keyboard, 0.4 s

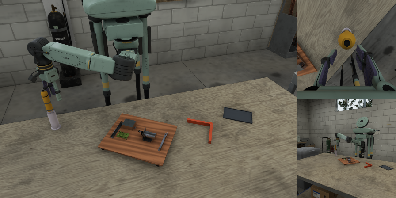R -465 598 879, 0 100 0, -79 0 61, 56. Base. Camera 779, -1 58 81, 100 1 0

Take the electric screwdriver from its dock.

> a20 f8 s26
